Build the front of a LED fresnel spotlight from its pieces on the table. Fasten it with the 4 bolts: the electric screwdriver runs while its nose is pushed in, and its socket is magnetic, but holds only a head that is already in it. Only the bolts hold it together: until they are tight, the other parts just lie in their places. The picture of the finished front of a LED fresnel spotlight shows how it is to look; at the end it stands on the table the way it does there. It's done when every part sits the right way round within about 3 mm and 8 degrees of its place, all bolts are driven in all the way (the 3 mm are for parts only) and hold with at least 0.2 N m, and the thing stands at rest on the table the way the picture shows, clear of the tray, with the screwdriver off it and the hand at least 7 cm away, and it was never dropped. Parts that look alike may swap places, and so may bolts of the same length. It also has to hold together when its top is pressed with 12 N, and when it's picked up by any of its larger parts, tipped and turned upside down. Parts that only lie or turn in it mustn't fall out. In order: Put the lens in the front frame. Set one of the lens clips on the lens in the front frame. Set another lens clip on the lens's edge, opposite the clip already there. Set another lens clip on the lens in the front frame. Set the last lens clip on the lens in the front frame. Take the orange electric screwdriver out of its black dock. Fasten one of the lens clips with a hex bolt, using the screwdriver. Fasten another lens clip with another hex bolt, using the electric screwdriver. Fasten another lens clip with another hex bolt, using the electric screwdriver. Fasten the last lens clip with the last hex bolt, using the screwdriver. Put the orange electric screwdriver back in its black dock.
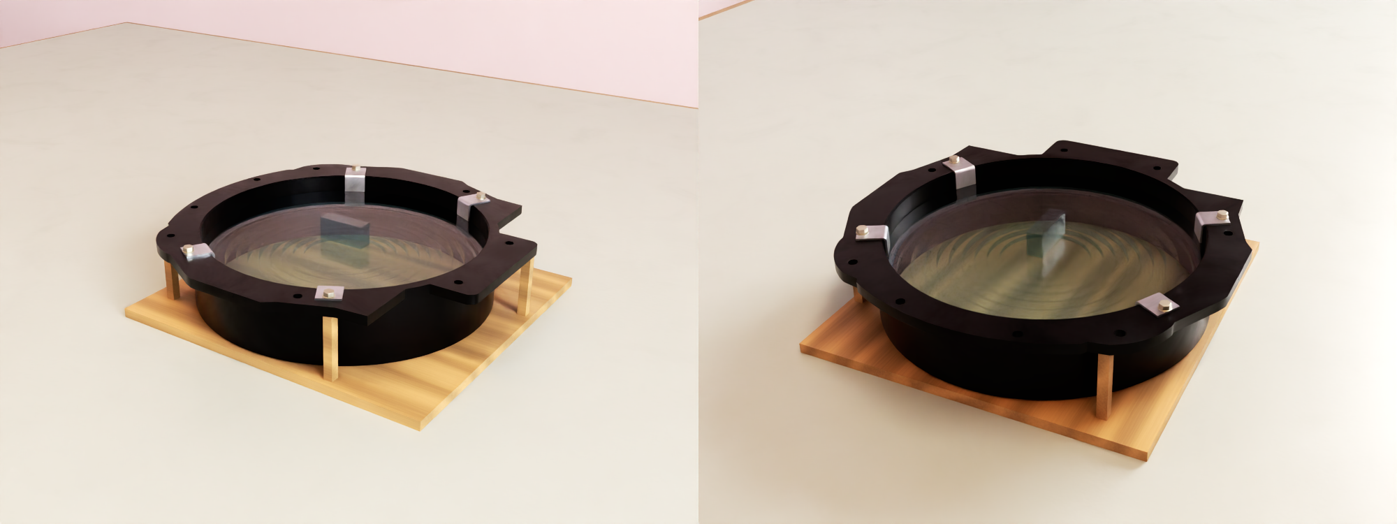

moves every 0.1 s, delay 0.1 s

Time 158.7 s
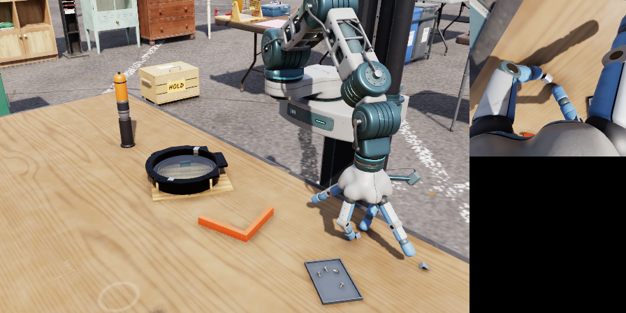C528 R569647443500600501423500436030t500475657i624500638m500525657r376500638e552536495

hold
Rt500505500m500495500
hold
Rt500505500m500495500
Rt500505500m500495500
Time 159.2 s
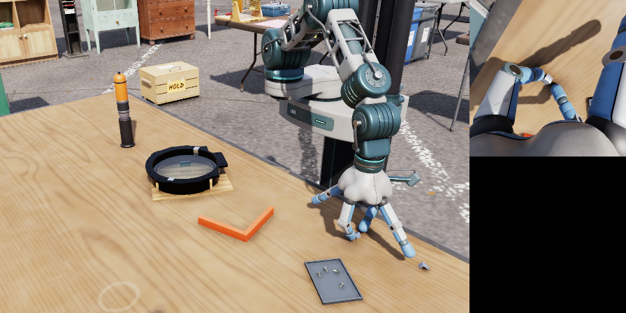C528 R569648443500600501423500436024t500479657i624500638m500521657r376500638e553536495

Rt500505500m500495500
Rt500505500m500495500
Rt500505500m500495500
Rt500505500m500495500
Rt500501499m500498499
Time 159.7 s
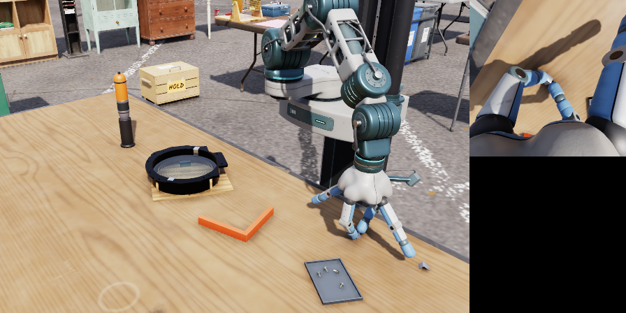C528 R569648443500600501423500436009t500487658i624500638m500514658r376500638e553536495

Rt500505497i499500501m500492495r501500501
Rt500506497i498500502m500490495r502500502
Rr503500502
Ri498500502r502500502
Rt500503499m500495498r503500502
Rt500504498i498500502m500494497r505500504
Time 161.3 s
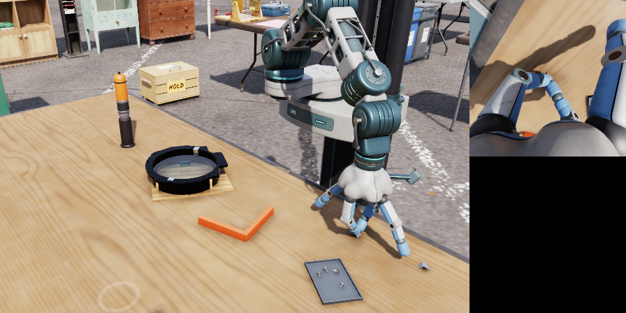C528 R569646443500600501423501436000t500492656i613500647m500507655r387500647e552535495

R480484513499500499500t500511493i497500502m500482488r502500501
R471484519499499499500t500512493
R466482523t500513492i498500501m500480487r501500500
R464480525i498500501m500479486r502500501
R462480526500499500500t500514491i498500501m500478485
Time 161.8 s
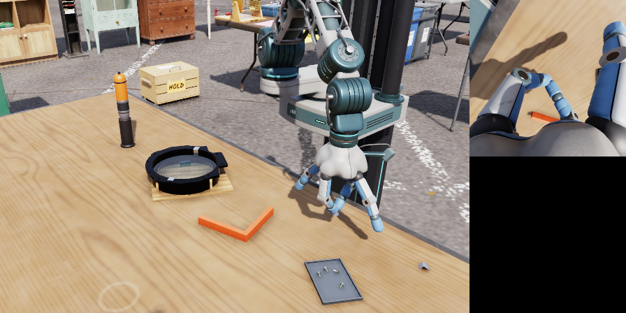C528 R556637452501600499423500436000t500492655i609500649m500507655r390500649e544526505

R461480527t500515491i498500501m500478484r503500502
R461482527t500516490i498500501m500477483
R462484527501499500500i498500501m500476482r502500502
R461488528t500517489i498500501m500475481r502500501
R459493528500499499500t500518488i498500502m500474480r502500501e480494529
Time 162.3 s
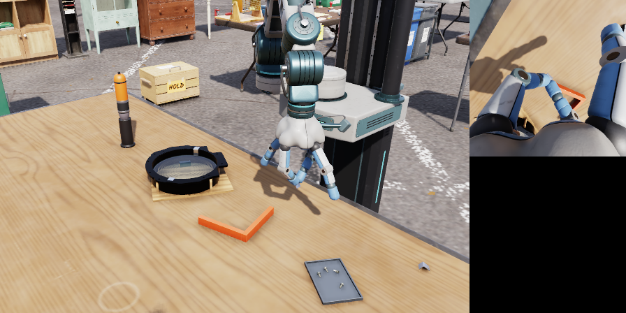C528 R535627466501600499425500434000t500492655i607500651m500507655r393500651e532517522

R458496527m500473479r502500501
R458498528t500519487i498500501m500472478r502500501
R459499528500499500500i498500501m500471477r502500501
R459500528t500520486i498500501m500470476r502500501
R458500528t500521485i498500501m500469475r502500501
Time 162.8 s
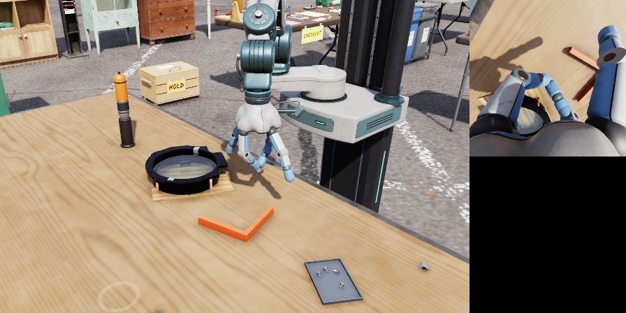C528 R512625481503600498426501433000t500492655i604500652m500507655r396500652e522514536

R458501528i498500501m500469474r502500501
R458501528500499500500t500522484i498500501m500468473r502500501
R457500528t500523484i498500501m500467472r503500501
R457500529500499500500t500523483i498500501m500466471r503500501
R458500530t500524483i498500501m500465470r502500501
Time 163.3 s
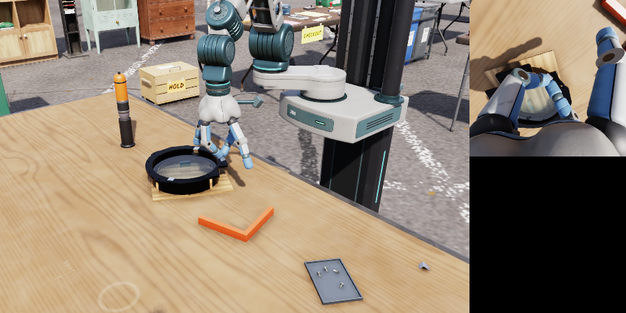C528 R489625496503600498427501432000t500492655i601500654m500507655r399500654e513514546

R459500530500499500500t500524482i498500501m500465469r502500501
R460500529t500525481i497500501m500464468e483506519
R460500528r502500501
R459499528499500500500i498500501
R460500526499499500500
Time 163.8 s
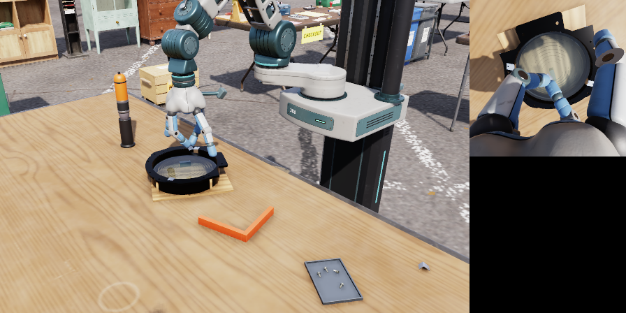C528 R469625511504600498428501431000t500492655i598500655m500507655r401500655e503516555

R462501525r501500501
R470504521
R479509514500500500500
R488511508
R495510503
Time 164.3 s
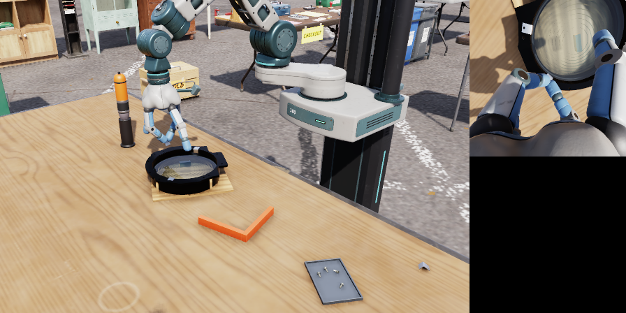C528 R450628523505600497429501430000t500492655i597500656m500507655r403500656e494520560

R499507500
hold
R501501500
hold
hold
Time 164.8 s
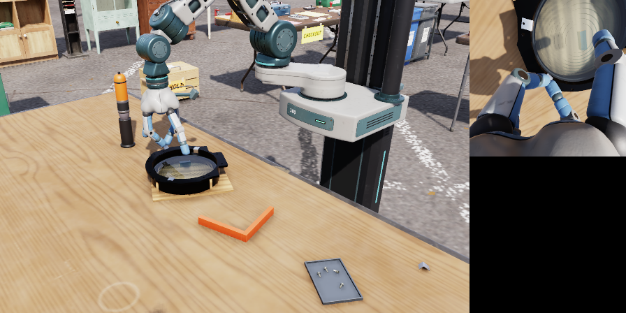C528 R450631523504600497429501430000t500492655i597500656m500507655r403500656e493522560

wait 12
R500502500
R499505500
R499507500
R500506500
R500506500
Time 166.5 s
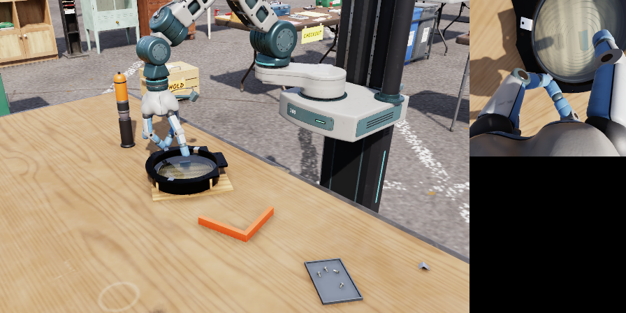C528 R449632523504600497429501430000t500492655i597500656m500507655r403500656e492522559

R501505499
R501504499
R500504500
R500503500
R500502500
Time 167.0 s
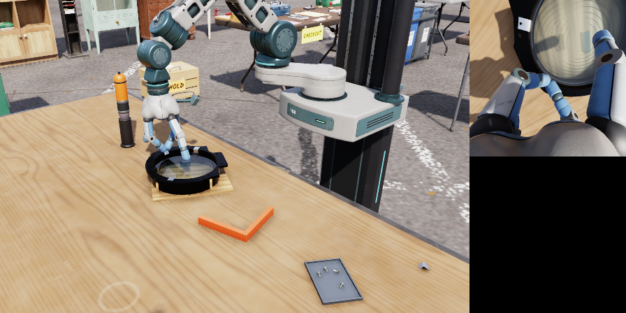C528 R450635523504600497428501430000t500493655i597500656m500507655r403500656e491523558

hold
hold
hold
hold
hold
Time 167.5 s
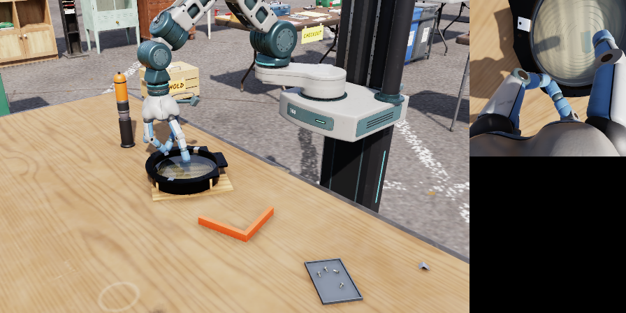C528 R450635523504600497428501430000t500493655i597500656m500507655r403500656e491523558

hold
Rt500523483i501500500m500466470r499500499
Rt500512491i509500495m500479483r491500495
Rt500494499i515500491m500502497r479500487
Rt500484503i523500485m500517503
Rt500484503i518500487m500518504r486500490
Rt500489503i512500490r490500492
Rr493500494
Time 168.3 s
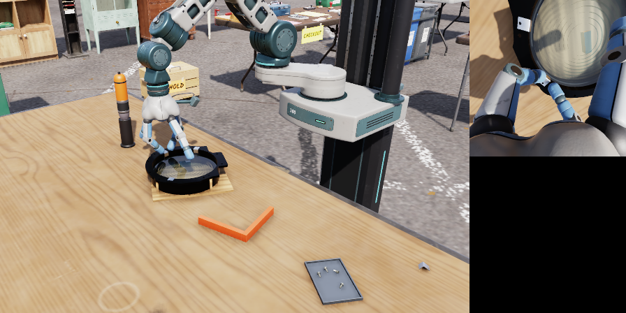C528 R450635523504600497429501430020t500479657i619500643m500518656r383500644e491524558

Rm500503501
Rm500502501
Rm500502501
hold
R500500500
R500498500m500502501
R499493501m500502500
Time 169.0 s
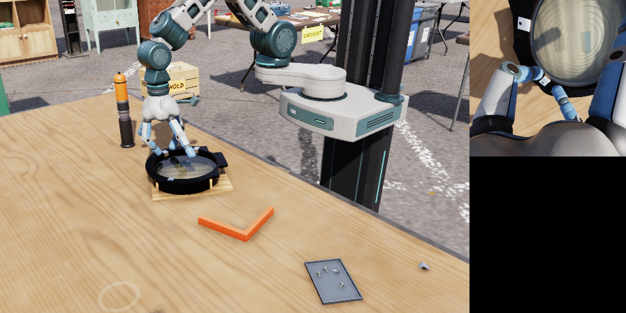C528 R450635523504600496428501430029t500476657i624500638m500524657r376500638e491523558

R498489502m500501500
R496486504m500500499
R495486506m500499500
R495488506
R497492504
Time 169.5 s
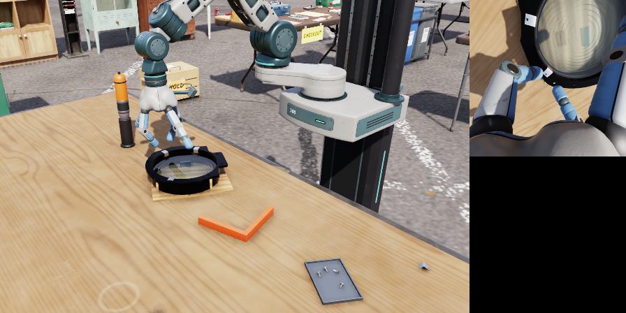C528 R448629525504600496428500430030t500476658i624500638m500525657r376500638e493521561

hold
hold
hold
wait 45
R501500499500499500500
R510500492500497500500
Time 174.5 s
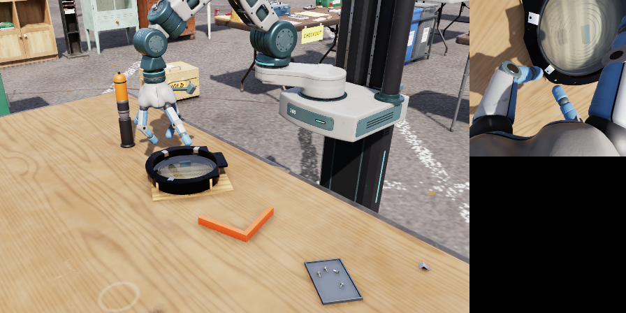C528 R447627525504600497428501430030t500476658i624500638m500525658r376500638e493520562

R521499484500494501500
R531500476500492501500
R538500471500490500500
R540501469500489500500
R541500469500489501500e518497487
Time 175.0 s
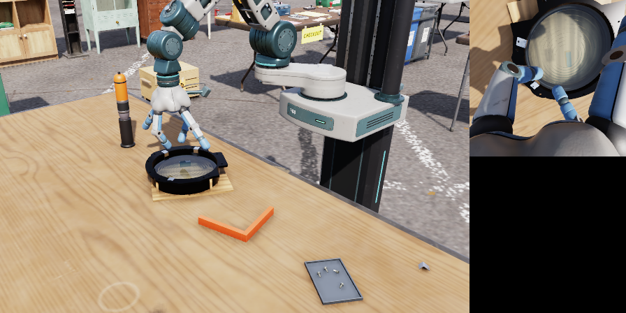C528 R460627516504600497437500422030t500476658i624500638m500525658r376500638e499518557

R540500468500489501500
R540499467500489500500
R540500466500489500500
R540499467500489500500
R539499468500490500500
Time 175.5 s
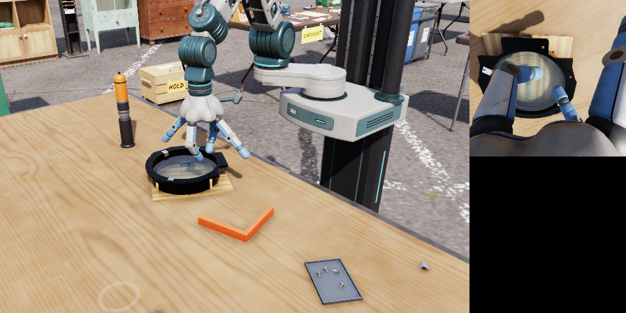C528 R482628498503600498455499411030t500476658i624500638m500525658r376500638e508516548

R539499467500489500500
R540500467500489500500
R541500469499489500500
R541500468499489500500
R540500467500489500500
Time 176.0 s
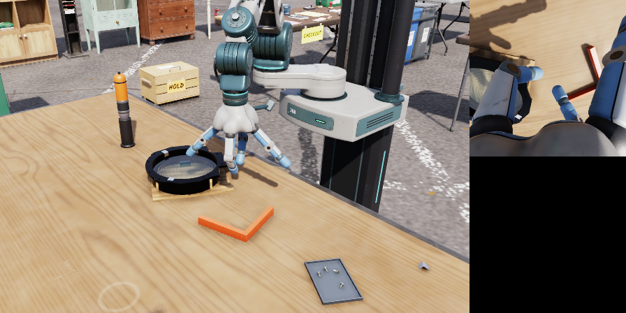C528 R504627481502600498474499403030t500476658i624500638m500525658r376500638e517516536

R540500467500489501500
R540500468500489501500e517508478
R540500468500489500500
R540500468500490500500
R541501467500490500500
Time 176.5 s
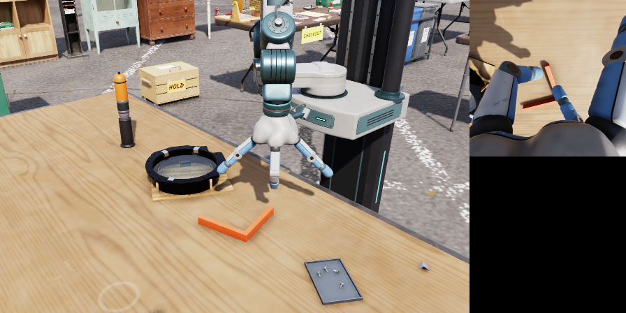C528 R526627464502600499494499400030t500476658i624500638m500525658r376500638e526520523

R542501467499489500500
R540501468499489500500
R540502468500489500500
R540504468500489501500
R539505469499489501500
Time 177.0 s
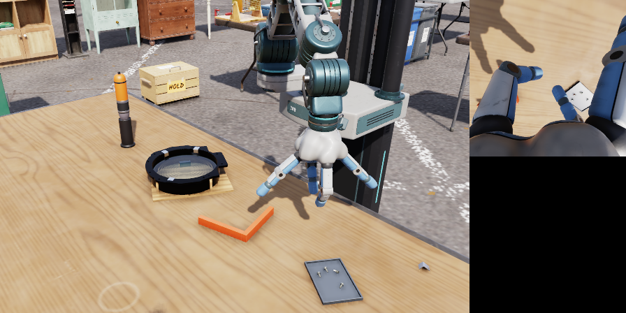C528 R548628446501600500514500401030t500476658i624500638m500525658r376500638e538525508

R539506469499489500500
R539507467500490500500
R540508467500489500500
R541509468499489500500
R540509468499489500500e530526474
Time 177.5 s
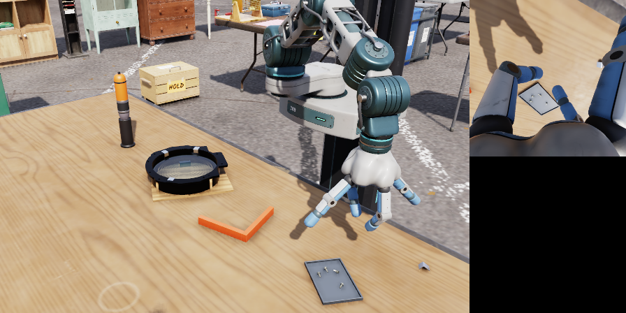C528 R570631429501600501534501406030t500476658i624500638m500525658r376500638e552535491

R539510468499489501500
R539509469499490501500
R536506472499491500500
R526505479500493500500
R516503485499495500500
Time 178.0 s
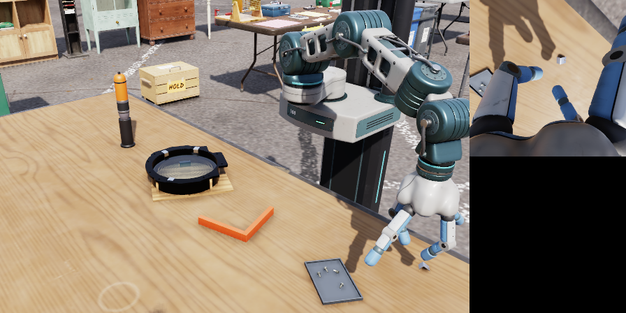C528 R589636414500600501551501414030t500476658i624500638m500525658r376500638e568549477

R508501493499498500500
hold
hold
hold
hold
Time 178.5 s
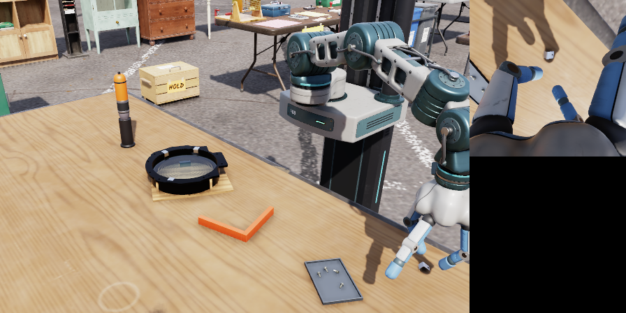C528 R595637409500600501556501417030t500476658i624500638m500525658r376500638e573553474

hold
hold
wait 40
R499500501500503500500
R499502504500511500500
R499504507500518500500
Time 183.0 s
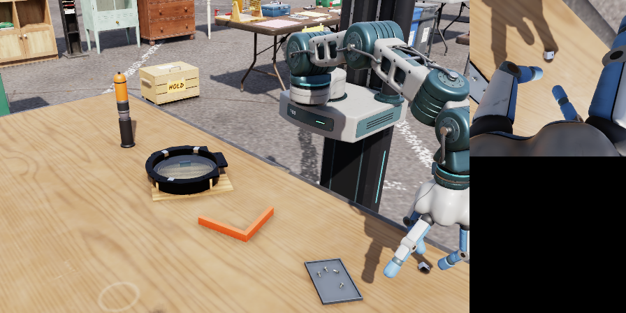C528 R595637409500600501552501415030t500476658i624500638m500525658r376500638e573552475

R498506509500524500500
R498507511500527500500e495497506
R498507511500528500500
R498507510500527500500
R499507510500526500500
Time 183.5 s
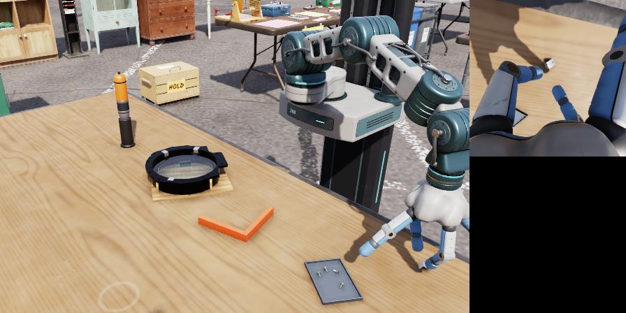C528 R594641414500600500507500400030t500476658i624500638m500525658r376500638e571550477

R499506509500523500500
R499504507500516499500
R500503504500510499500
R499501502
hold
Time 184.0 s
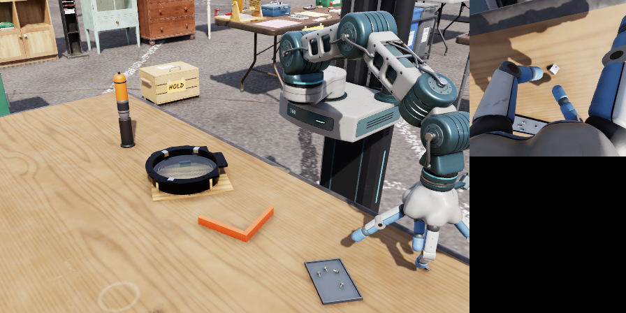C528 R594643418500600501475501403030t500476658i624500638m500525658r376500638e570548479

hold
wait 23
R501500500
R504503500
R506505499
R507507498
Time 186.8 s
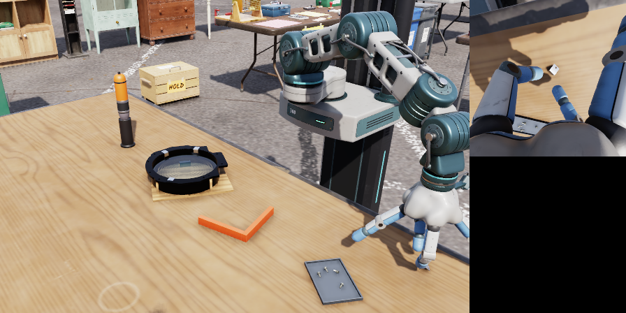C528 R594644418500600501476501403030t500476658i624500638m500525658r376500638e570548479

R505507498
R503506499
R501505499
R501503500
hold
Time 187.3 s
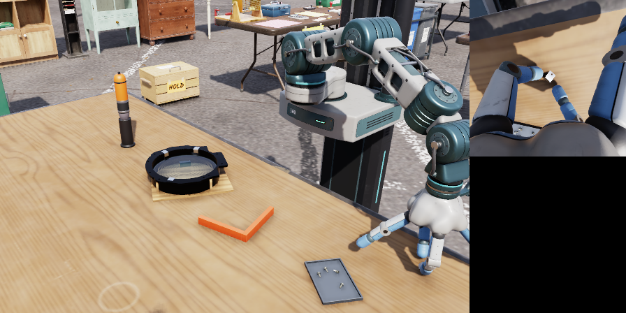C528 R597647417500600501476501403030t500476658i624500638m500525658r376500638e572551477

R500500501
R500500501500501500500t500505500m500494500
hold
R500500500t500505500m500494500
Rt500505500m500494500
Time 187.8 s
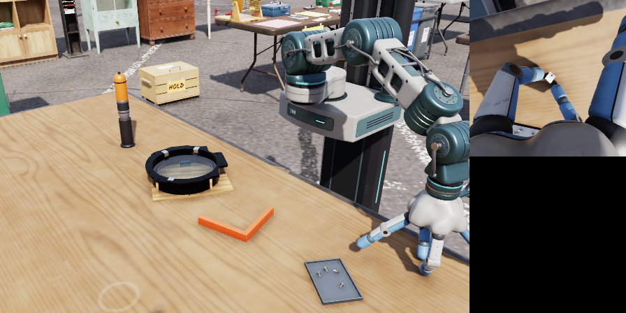C528 R597647417500600501475501403025t500478658i624500638m500522658r376500638e572551477

Rt500505500m500494500
Rt500505500m500494500
Rt500505500m500494500
Rt500505500m500494500
Rt500505497m500491495r501500501
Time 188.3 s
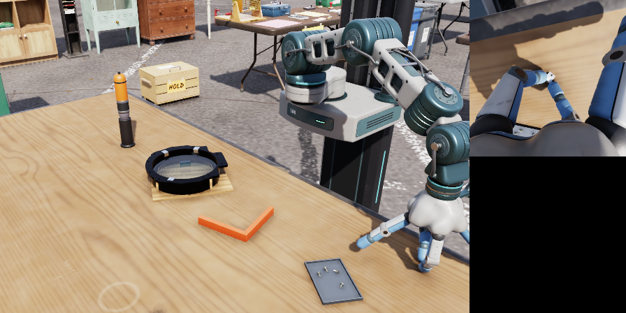C528 R597647417500600501475501403009t500486658i624500638m500514658r376500638e572551477

Ri498500501r503500503
Rt500507497i498500502m500489495r504500504
Ri496500503m500492497r505500504
Rt500505498i495500504m500492497
Rt500505497i495500504m500491495
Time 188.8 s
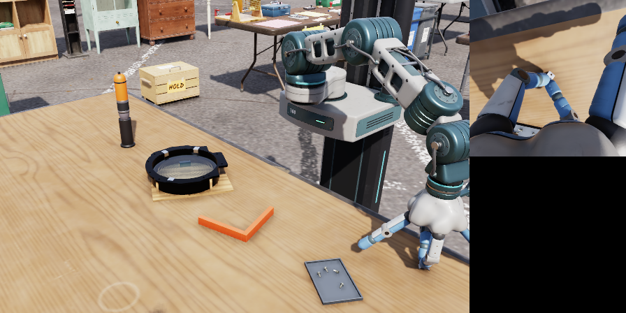C528 R597647417500600500475500403000t500491656i622500640m500507656r380500642e572551477

Rt500506497i496500504m500490494r503500502
Rt500507497i496500503m500489494r503500503
Rt500508496m500488493r503500503
Rm500487492r503500502
Rt500509495i498500501m500486491r500500499
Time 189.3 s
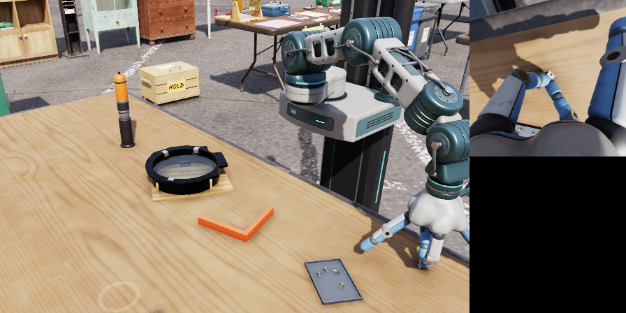C528 R597647417500600500475500403000t500492656i615500646m500506656r384500645e572551477

Ri498500502m500485490r499500499
Rt500510494i498500502m500484490r502500502
R500499501t500511494i498500502m500482489r504500503
R499494501t500512493i499500501m500481488
R495489504m500480487r501500500
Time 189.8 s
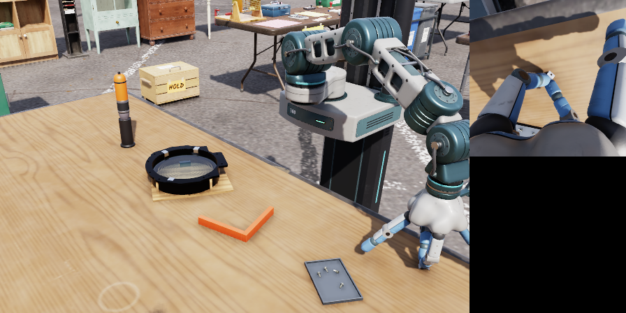C528 R597647417500600501475501403000t500492656i612500648m500506656r387500647e572551478

R489488508500501500500t500513492i502500498m500479486r502500501
R478490514500503501500t500514491i503500497m500478485
R467492520500505501500t500515491m500477484r503500502
R460493524501506500500t500515490m500476483e471483520
R458493525501506500500t500516490m500475482r502500502
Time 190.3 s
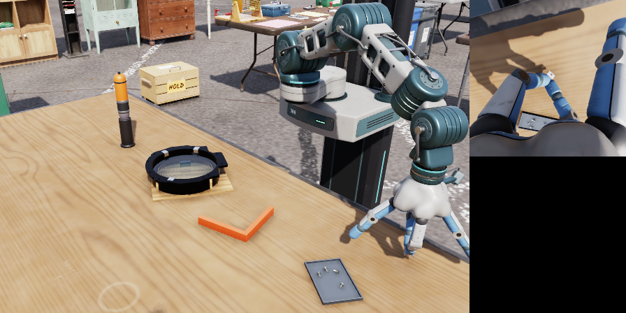C528 R588642423499600500471500404000t500492656i615500646m500506656r390500649e566543483

R458494526501505500500t500517489i499500500m500474481r502500501
R458494528501505501500m500473480r502500501
R457495529501506501500t500518488i498500502m500472479
R457494527501506500500t500519488i493500505m500471478r502500501
R457493527501505500500t500519487m500470477r502500501
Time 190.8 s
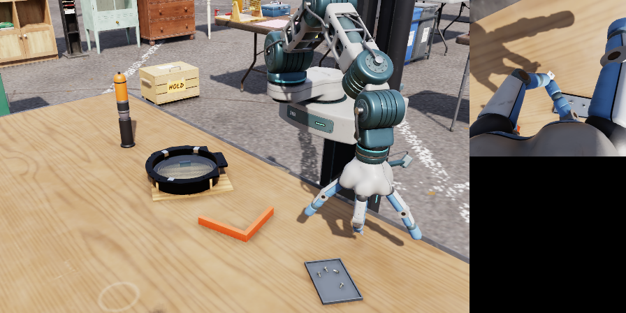C528 R567639436499600501462500408000t500492656i614500646m500506656r393500651e550533495

R457492528501505501500t500520486i497500502m500469476r502500501
R458493528501506501500t500521486i499500501m500469475r502500501
R458494527502506501500t500521485i499500501m500468474r502500501
R458494526501506500500t500522485i499500500m500467473r503500502
R458494526501506500500t500523484i502500498m500466472
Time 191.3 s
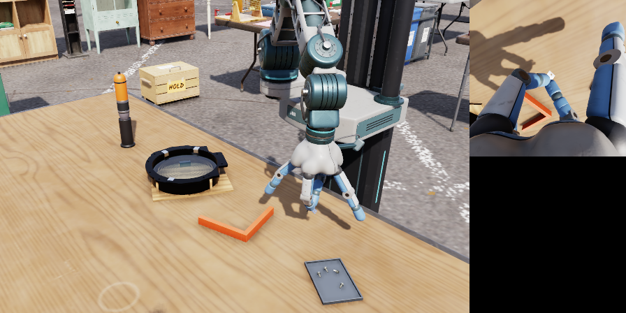C528 R541635452498600502451501413000t500492656i609500650m500506656r396500652e537525507

R459493528501506501500t500523483i502500499m500465470r502500501
R459494528501505501500t500524483i496500502r502500501
R459494528501505501500t500524482m500464468r502500501
R458494528501506501500t500525481i497500502m500463467r502500501
R458493527501506501500i496500502m500462466r502500501e480496524
